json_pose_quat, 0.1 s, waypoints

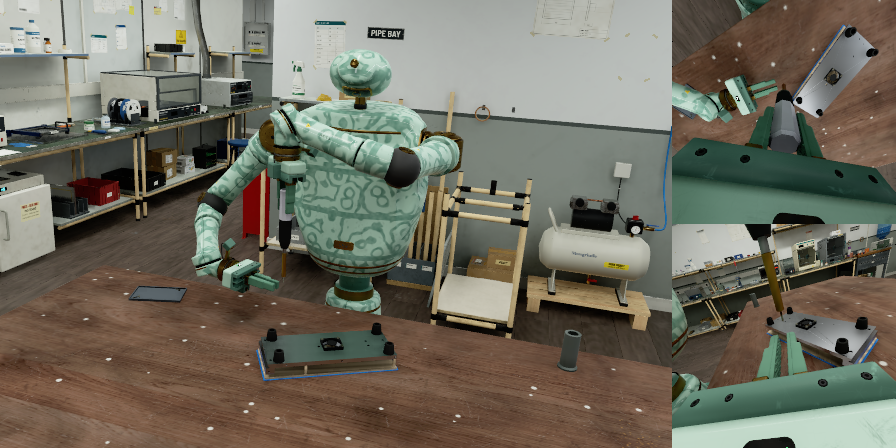R 369 -125 889, 16 98 -9, 99 -16 1, 10. L 378 -91 1108, 0 0 -100, 64 77 0, 29. Base. Camera 1757 454 1515, -92 -27 -29, -30 95 5
{"right": {"position": [0.369, -0.125, 0.889], "rotation": [0.436, -0.559, -0.480, -0.516], "gripper": 0.010}, "left": {"position": [0.378, -0.091, 1.108], "rotation": [0.003, -0.340, -0.940, -0.001], "gripper": 0.029}, "base": [0.000, 0.000, 0.000]}

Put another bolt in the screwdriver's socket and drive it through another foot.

{"right": {"position": [0.362, -0.201, 0.889], "rotation": [0.324, -0.549, -0.599, -0.484]}, "left": {"position": [0.428, -0.085, 1.098], "rotation": [0.004, -0.458, -0.889, -0.001], "gripper": 0.019}}
